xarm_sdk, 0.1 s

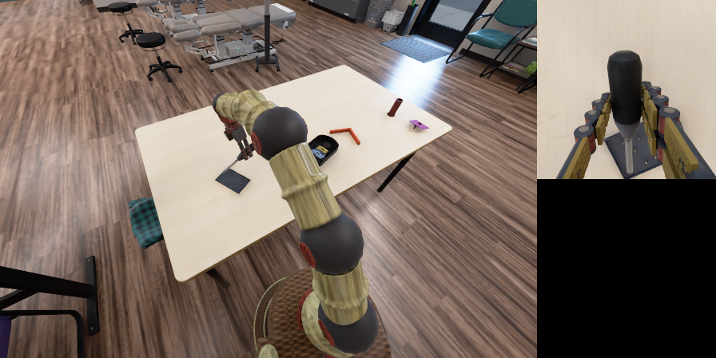R 723 207 100, 5 -19 -98, -89 -46 4, 36. Base. Camera 53 185 793, 58 -8 -81, -13 -99 0
arm.set_servo_cartesian([723.4, 207.3, 99.8, 177.6, -11.2, -62.1])
arm.set_gripper_position(229)
base.move(0.0, 0.0, 0.0)

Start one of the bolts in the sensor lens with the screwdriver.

arm.set_servo_cartesian([723.8, 166.8, 125.2, 173.6, -17.3, -65.4])
arm.set_gripper_position(0)
base.move(0.0, 0.1, 0.0)
